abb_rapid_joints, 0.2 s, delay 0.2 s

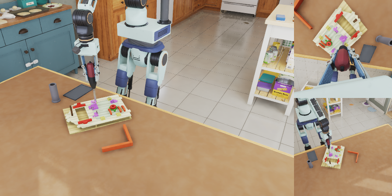R joints -6 43 7 91 -5 48 -11, 563 107 193, -2 1 -100, 44 -90 -2, 34. Torso joints 429. Base. Camera 1338 923 773, -71 -46 -54, -54 84 0
MoveAbsJ [-6.3,42.5,6.6,90.6,-4.9,47.7,-11.3], vmax, fine, tool0;
g_MoveTo 33.9;
Set_torso [428.6];
Set_base [0.0,0.0,0.0];

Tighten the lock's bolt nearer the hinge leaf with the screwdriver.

MoveAbsJ [-6.5,43.3,6.5,90.4,-5.0,47.1,-11.1], vmax, fine, tool0;
g_MoveTo 0.0;
Set_base [0.0,0.1,0.0];
